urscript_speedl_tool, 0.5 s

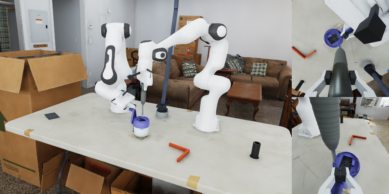R -57 472 1378, 89 34 -29, -31 0 -95, 1. L 1 347 1377, -2 100 0, -34 -1 94, 33. Camera 662, 1 28 96, 100 -4 0

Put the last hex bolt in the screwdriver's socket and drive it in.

speedl(in_tool([0.000, 0.000, 0.000, 0.00, 0.00, 0.00]), a=5) # right
rq_move(237) # right
speedl(in_tool([-0.001, -0.003, 0.009, 0.00, 0.00, 0.00]), a=5) # left
rq_move(191) # left
